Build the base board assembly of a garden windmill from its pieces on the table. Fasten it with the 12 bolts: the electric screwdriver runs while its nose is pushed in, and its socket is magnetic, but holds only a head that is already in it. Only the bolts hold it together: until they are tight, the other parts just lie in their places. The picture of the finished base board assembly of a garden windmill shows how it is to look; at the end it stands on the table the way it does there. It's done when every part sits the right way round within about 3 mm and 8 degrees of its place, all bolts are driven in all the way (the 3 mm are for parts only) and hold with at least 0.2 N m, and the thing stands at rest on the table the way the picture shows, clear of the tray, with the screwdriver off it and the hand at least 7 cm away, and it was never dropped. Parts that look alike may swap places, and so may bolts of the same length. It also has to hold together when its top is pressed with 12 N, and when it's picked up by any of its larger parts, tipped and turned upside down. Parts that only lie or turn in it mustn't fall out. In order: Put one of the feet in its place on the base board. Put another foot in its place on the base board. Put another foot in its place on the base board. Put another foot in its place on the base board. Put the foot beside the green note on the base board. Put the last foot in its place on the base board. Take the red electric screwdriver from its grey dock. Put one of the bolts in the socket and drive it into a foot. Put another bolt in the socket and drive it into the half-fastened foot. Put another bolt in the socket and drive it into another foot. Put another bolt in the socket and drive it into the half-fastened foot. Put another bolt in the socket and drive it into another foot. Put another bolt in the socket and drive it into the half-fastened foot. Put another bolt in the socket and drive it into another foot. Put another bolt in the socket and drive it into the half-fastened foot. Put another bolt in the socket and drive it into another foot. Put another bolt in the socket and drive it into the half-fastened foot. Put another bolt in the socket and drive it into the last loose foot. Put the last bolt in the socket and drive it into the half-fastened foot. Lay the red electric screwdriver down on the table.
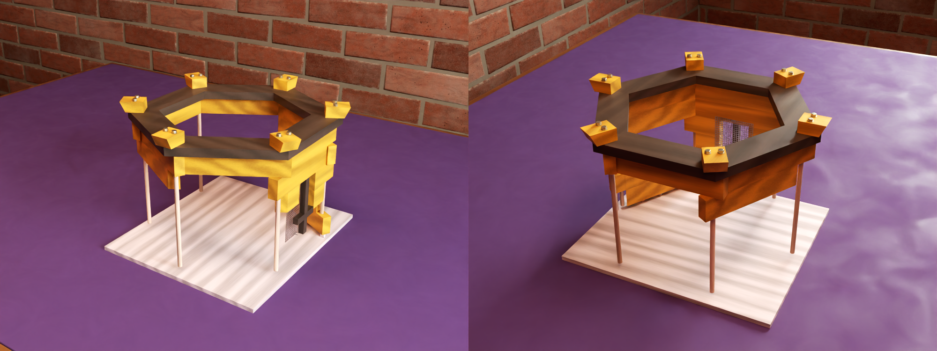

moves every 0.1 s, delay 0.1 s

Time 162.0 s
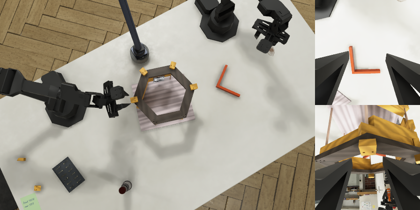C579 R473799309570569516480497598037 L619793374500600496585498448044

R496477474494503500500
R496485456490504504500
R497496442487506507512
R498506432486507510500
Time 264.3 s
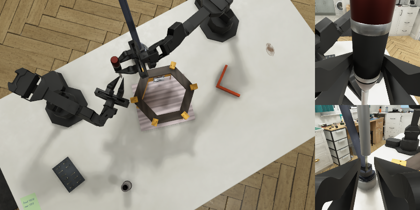C579 R464791331537513592593499463016 L461759332409522465464503593030

R499493490
R498492488
R498493486499500498495
R496497480497501499500
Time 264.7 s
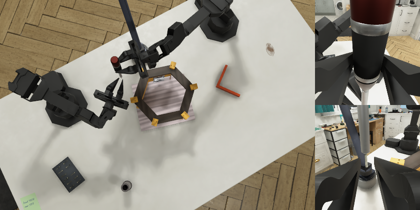C579 R464790329537513592593499463016 L461759332409522465464503593030

R496504470494503501495
R497515457489507505497
R497526447485510509500
R496534441481513512506
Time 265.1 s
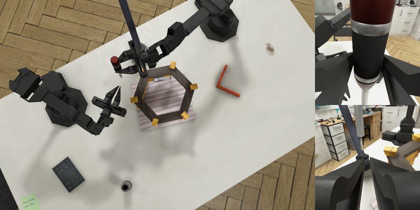C579 R462793320540521589591500460006 L461759332409522465464503593030

R495540438479513513500
R493542437479513514500
R491542435479513514500
R486540434479512514500
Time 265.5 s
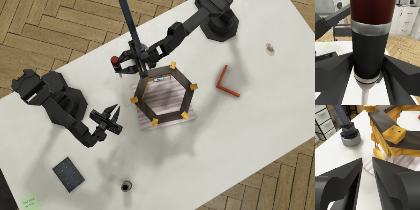C579 R460807301546545576585504447012 L461759332409522465464503593030

R481538433479512514500 L507468505
R476535433480511514500 L506466498497499503500
R472532434481511514500 L509464487498497503500
R467530435481511515500 L517469470498493502500
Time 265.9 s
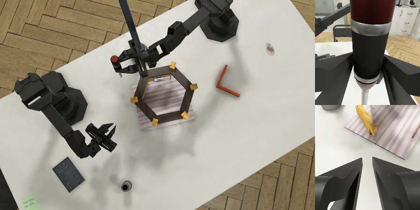C579 R453820281545568559576505436012 L461756332409521465464503593030

R463528435481510515500 L527480453498489502500
R460527436481509515500 L536484441497485502500
R457525438482509515500 L542485437497484503500
R453523441482508515500 L543488439497484503500
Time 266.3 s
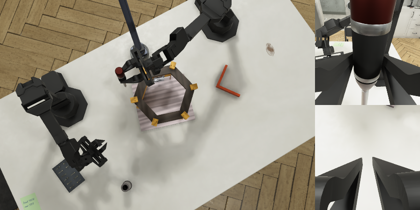C579 R440831262537584540568505427012 L468755317414522455454502589030

R450521443483508515500 L544490444497484503500
R448518445483507515500 L543492448497485503500
R447516446483506515500 L543495452497486502500
R447514448484506515500 L543500455497487502500
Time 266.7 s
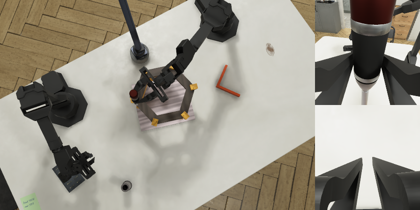C579 R424839245523595522561504421012 L481758298422522441440501580030

R448514451485505514500 L543499461497488502500
R451512455486504513500 L542489473496489503500
R456512462488503511500 L537485485495492504500
R464512472491502509500 L528485495495495503500
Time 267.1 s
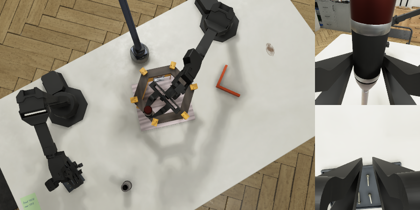C579 R408845232509599508557502418012 L494762285431522431430502571030

R473513482494501506500 L520480503
R483511488 L514472509
R490510493498500502500 L511469511
R494508497 L509469510
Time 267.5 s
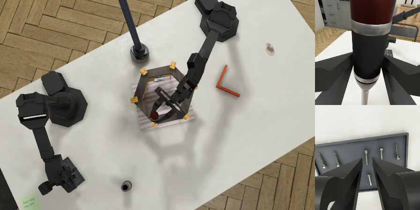C579 R399849226502600502556501417012 L499768283433523430428502570030

R497506498 L508469509
R498505499 L509468508494498504500
hold
L508464509
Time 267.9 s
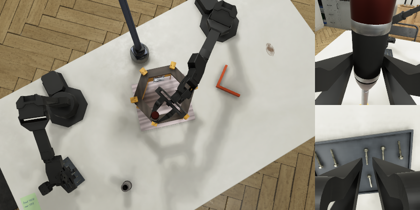C579 R399851226501600502556501417012 L499770283433523430428502569030

R499500499
hold
hold
hold
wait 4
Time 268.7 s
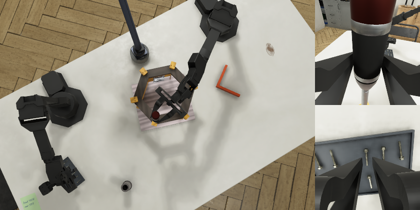C579 R399852226501600502556501417012 L500770283433523429428502569030

hold
hold
hold
hold
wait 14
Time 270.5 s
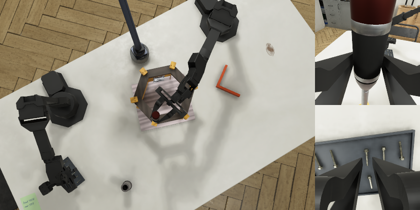C579 R399852226501600502556501417012 L500770283433523429428502569030

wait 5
R499500498
R498502498 L506465509
R497505498 L507465509
R496506498 L507466510
R497507498 L508465510
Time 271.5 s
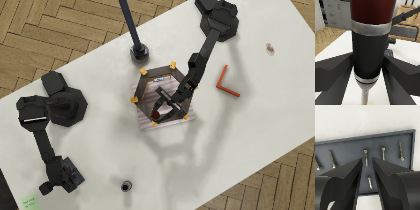C579 R399853226501600502556501417012 L500770283433523429428502569030

R498507499 L509465510
R498506499 L509465509
R499506499 L509465509
R498506499 L508466509
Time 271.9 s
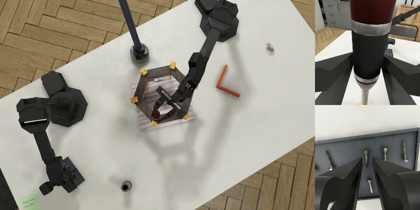C579 R398855226501600502556501417012 L500770284433523429428502569030

R498506499 L507466508
R498504499 L506467508
R498503499 L506467507
L506468507
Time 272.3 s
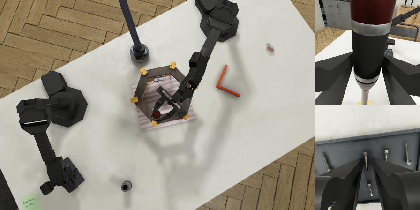C579 R398857226501600502556501417012 L501771284433523429428502569030

L507469507
hold
hold
hold
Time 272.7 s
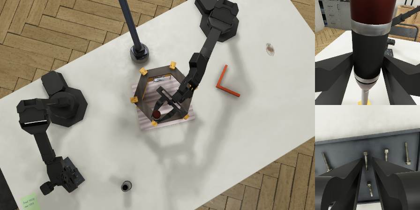C579 R398857226501600502556501417011 L501772284433522429428502569030

hold
hold
hold
R498502499499500500497 L506468508
L507470508
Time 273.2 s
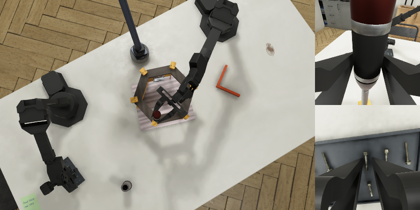C579 R398857226501600502556501417011 L501772284433522429428502569030

R497501500500500501497 L507471508
L507471508
R498501499500500500497 L506470507
L506469507
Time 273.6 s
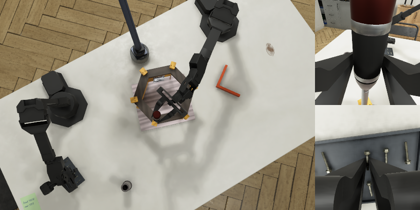C579 R398857225501600501556500417003 L501774284433523429428502569030

L506468507
L505469508
R498495498499500500500
R500485494497500500505 L505468508
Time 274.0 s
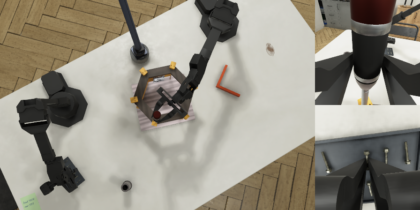C579 R398857225501600501556500417002 L501775284433522429428502569030

R500476492
R500468492496499500500
R501466491
R500470492
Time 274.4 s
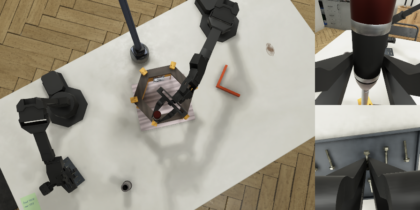C579 R398854225501600502556501417002 L501775284433522429427502569030

R500477493
hold
hold
hold
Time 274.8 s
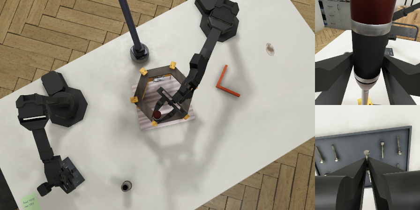C579 R398849225501600502557501418002 L501775284433522429427502569030

hold
hold
hold
hold
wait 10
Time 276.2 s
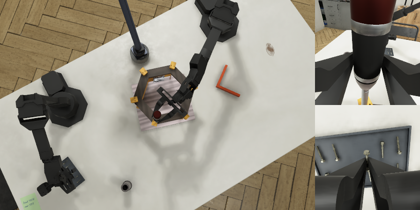C579 R398849225501600502557501418002 L501775284433522429427502569030

hold
hold
hold
hold
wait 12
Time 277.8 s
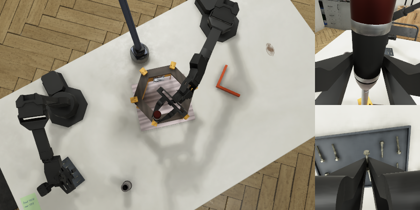C579 R398849225501600501557501418002 L501775284433522429427502569030

hold
R501488494
R504481496496499498500 L504469507
R510472499497499497500 L504470507
R523469509500498494500 L504474506496500503500
R536471520504498491500 L503480504497500502500
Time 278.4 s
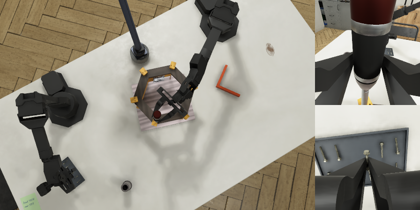C579 R399846226502600502557500418002 L501775284433522429428502569030

R546474528506497488500 L503485503498500502500
R549476533507496486500 L502490502499500501500
R549478536508496485500 L502495501500500501500
R549481539509496485500 L501500501501500500500
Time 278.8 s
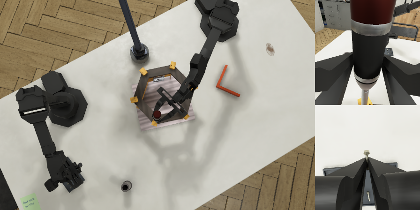C579 R412840235514598511559500420002 L501775284433522429428502569030

R549481541509496485500 L501503501
R548481543509495485500 L501506501
R547480545509495485500 L501507501501500499500
R545479546510494485500 L502506501
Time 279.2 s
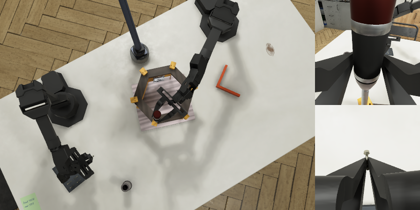C579 R427836248528593523563500422002 L501775284433522429428502569030

R543477547510494485500
R541475549511494485500 L502506501
R538473551511494485500
R535472552512494485500 L502505501
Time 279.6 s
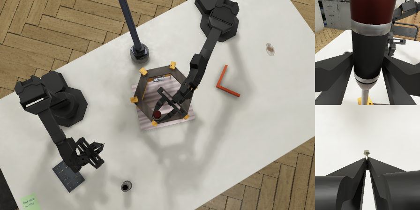C579 R441831262540584536567500426002 L501776284433522429428502569030

R532471552512494485500
R528470553513493485500
R525469553513493485500
R522468553514493485500 L501505501
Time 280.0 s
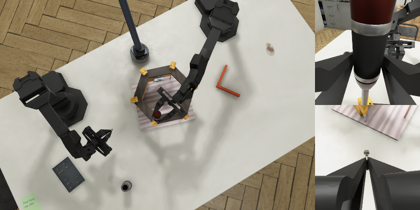C579 R451823279549571551572500431002 L501776284433522429428502569030

R520466553514493485500
R518464553515493485500
R515461554515492485500
R513459554515492485500
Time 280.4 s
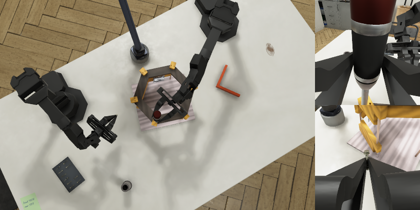C579 R457814295553554565577500437002 L501776284433522429428502569030

R511458554516492485500
R509457553516492485500 L502505501
R506457551517492486500
R503457549517492487500
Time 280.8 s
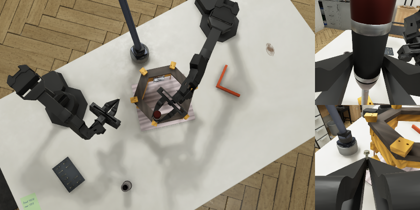C579 R461803312553533578583498444002 L501776284433522429428502569030

R503462545515494489500
R505467541512495491500
R507474533507497493500
R508478524504499495500
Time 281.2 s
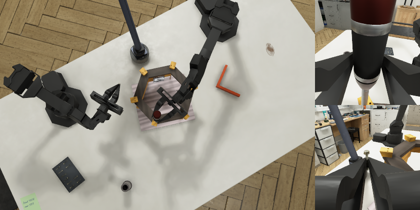C579 R463792326550515585586498450002 L501776284433522429428502569030

R506483515 L502505501
R504487507500501496500 L503505501
hold
hold
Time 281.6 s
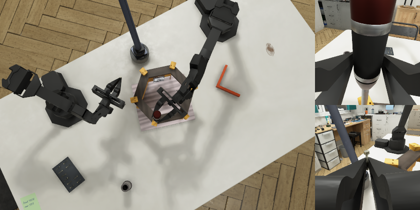C579 R464790331550512586587498450002 L501776284433522429428502569030

hold
hold
hold
hold
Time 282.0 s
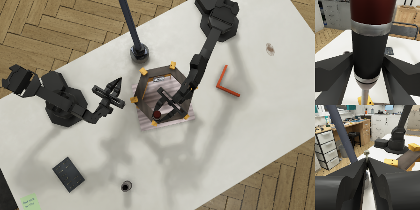C579 R464790330550512586587498450002 L501777284433522429428502569030

L502504500
hold
hold
hold
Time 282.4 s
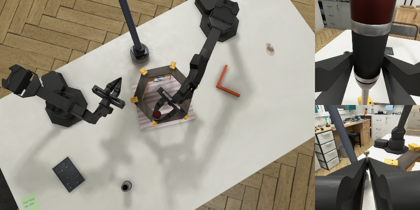C579 R464790330550512586587498450002 L501777284433522429428502569030

hold
hold
hold
hold
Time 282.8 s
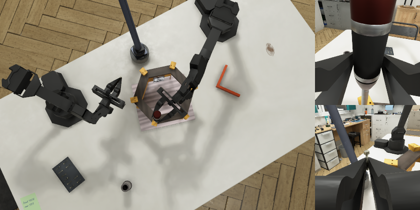C579 R464790330550512586587498450002 L501777284433522429428502569030

hold
hold
L501505500
hold
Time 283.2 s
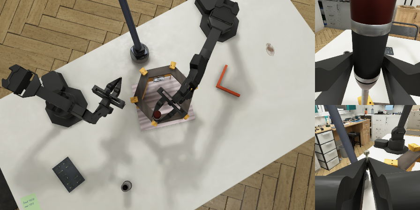C579 R464790330550512586587498450002 L501777284433522429428502569030

hold
hold
L502505501
hold
